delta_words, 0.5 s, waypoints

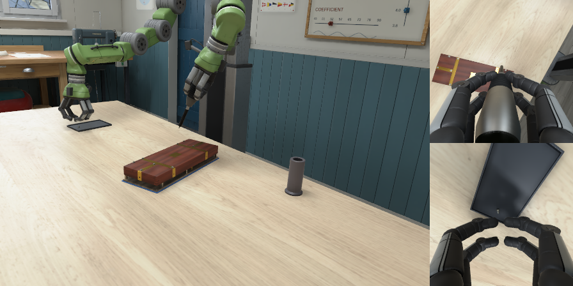R -526 386 1339, -5 99 -10, 97 3 -24, 8, tips 18 -12 130, 18 12 131, -18 12 131, -18 -12 131. L -54 206 1082, -39 90 19, 33 -6 94, 11, tips 19 13 145, 18 -14 145, -18 -12 144, -18 12 144. Base. Camera 423, 1 32 95, 100 -5 0

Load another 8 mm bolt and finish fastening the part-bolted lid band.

R left 6 down 19 near 1 tipaway 1 ccw 4 tipleft 3 close 1t500500500i500499500m500499500r500501500 L right 69 down 22 near 52 tipnear 6 ccw 1 tipright 6 close 11t497483492i509526486m509522488r508476486 B500500500
